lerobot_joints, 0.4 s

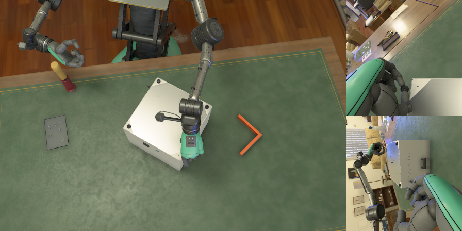R joints 21 36 -6 108 113 -73 74, 442 -98 299, -34 89 31, 62 46 -64, 13, tips 18 27 107, 17 66 108, 7 44 74, -10 40 66, -22 39 60. L joints 80 32 -45 46 42 -68 20, 729 367 204, 0 -1 -100, -97 -25 1, 3, tips 17 -34 106, 18 -61 107, 7 -43 68, -10 -41 61, -21 -40 55. Torso joints 242. Base. Camera 1001 383 1296, -35 -8 -93, -22 98 0
{"right_j1.pos": 21.5, "right_j2.pos": 36.1, "right_j3.pos": -6.0, "right_j4.pos": 108.5, "right_j5.pos": 113.3, "right_j6.pos": -73.0, "right_j7.pos": 73.8, "right_grip.pos": 13, "right_thumb_x.pos": 17.7, "right_thumb_y.pos": 27.2, "right_thumb_z.pos": 106.6, "right_index_x.pos": 17.4, "right_index_y.pos": 66.3, "right_index_z.pos": 107.6, "right_middle_x.pos": 6.6, "right_middle_y.pos": 43.7, "right_middle_z.pos": 73.7, "right_ring_x.pos": -10.1, "right_ring_y.pos": 40.5, "right_ring_z.pos": 66.0, "right_little_x.pos": -21.6, "right_little_y.pos": 38.8, "right_little_z.pos": 59.5, "left_j1.pos": 79.8, "left_j2.pos": 31.6, "left_j3.pos": -45.3, "left_j4.pos": 46.2, "left_j5.pos": 41.8, "left_j6.pos": -68.3, "left_j7.pos": 20.1, "left_grip.pos": 3, "left_thumb_x.pos": 17.2, "left_thumb_y.pos": -34.2, "left_thumb_z.pos": 105.9, "left_index_x.pos": 18.1, "left_index_y.pos": -60.6, "left_index_z.pos": 107.3, "left_middle_x.pos": 6.7, "left_middle_y.pos": -43.3, "left_middle_z.pos": 68.4, "left_ring_x.pos": -10.4, "left_ring_y.pos": -41.1, "left_ring_z.pos": 61.1, "left_little_x.pos": -21.3, "left_little_y.pos": -40.1, "left_little_z.pos": 55.2, "t1.pos": 242.5, "forward.pos": 0.0, "left.pos": 0.0, "turn_left.pos": 0.0}

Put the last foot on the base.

{"right_j1.pos": 21.5, "right_j2.pos": 36.1, "right_j3.pos": -6.0, "right_j4.pos": 108.4, "right_j5.pos": 113.3, "right_j6.pos": -73.1, "right_j7.pos": 73.8, "right_grip.pos": 13, "right_thumb_x.pos": 17.7, "right_thumb_y.pos": 27.3, "right_thumb_z.pos": 107.1, "right_index_x.pos": 17.2, "right_index_y.pos": 65.9, "right_index_z.pos": 107.5, "right_middle_x.pos": 6.6, "right_middle_y.pos": 43.1, "right_middle_z.pos": 73.2, "right_ring_x.pos": -10.1, "right_ring_y.pos": 41.0, "right_ring_z.pos": 65.6, "right_little_x.pos": -21.6, "right_little_y.pos": 38.8, "right_little_z.pos": 59.6, "left_j1.pos": 79.9, "left_j2.pos": 31.2, "left_j3.pos": -45.4, "left_j4.pos": 46.0, "left_j5.pos": 41.6, "left_j6.pos": -68.3, "left_j7.pos": 20.4, "left_grip.pos": 0, "left_thumb_x.pos": 17.6, "left_thumb_y.pos": -36.0, "left_thumb_z.pos": 105.4, "left_index_x.pos": 18.0, "left_index_y.pos": -59.6, "left_index_z.pos": 107.3, "left_middle_x.pos": 6.7, "left_middle_y.pos": -43.4, "left_middle_z.pos": 68.8, "left_ring_x.pos": -10.4, "left_ring_y.pos": -41.2, "left_ring_z.pos": 60.9, "left_little_x.pos": -21.1, "left_little_y.pos": -39.6, "left_little_z.pos": 55.6, "t1.pos": 242.5, "forward.pos": 0.0, "left.pos": 0.0, "turn_left.pos": 0.0}
